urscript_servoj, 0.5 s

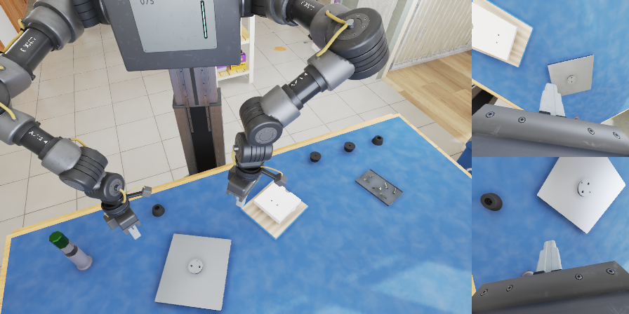R joints 83 23 -125 94 -43 -15 30, 523 -174 138, 16 12 -98, 78 59 20, 0. L joints 97 22 -125 106 -47 -5 45, 503 143 240, 8 -15 -99, 81 -57 15, 0. Torso joints 895. Base. Camera 935 114 929, -66 3 -75, 7 100 -2
servoj([1.4525, 0.4070, -2.1780, 1.6424, -0.7510, -0.2560, 0.5298]) # right
rq_move(255) # right
servoj([1.7003, 0.3781, -2.1850, 1.8436, -0.8280, -0.0799, 0.7939]) # left
rq_move(255) # left
set_torso([0.895])
set_base([0.000, 0.000, 0.0000])

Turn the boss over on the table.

servoj([1.3014, 0.3208, -2.1900, 1.5931, -0.6236, -0.4067, -0.1811]) # right
rq_move(254) # right
servoj([1.4231, 0.3508, -2.1999, 1.5275, -0.6308, -0.1330, -0.4097]) # left
set_torso([0.896])
set_base([0.000, 0.000, 0.0001])
